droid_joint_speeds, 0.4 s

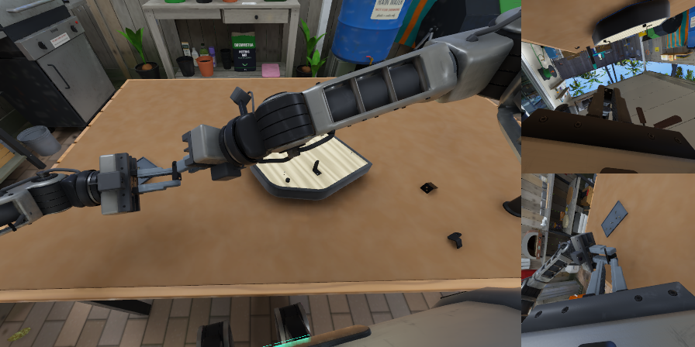R joints 96 32 -105 126 -134 35 106, 386 67 204, 34 73 -59, 36 -69 -63, 12. L joints 58 62 -86 100 -5 49 35, 403 110 161, 4 -100 -6, 87 0 50, 15. Torso joints 372. Base. Head -11 50. Camera 115 -15 481, 63 -13 -77, -19 -98 0

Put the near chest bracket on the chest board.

[-0.21, -0.15, -0.02, -0.18, -0.23, -0.04, 0.05, 0.89, -0.05, -0.04, -0.01, -0.06, 0.01, 0.02, -0.06, 1.00, 0.027, 0.000, 0.000, 0.000, 0.00, 0.00]
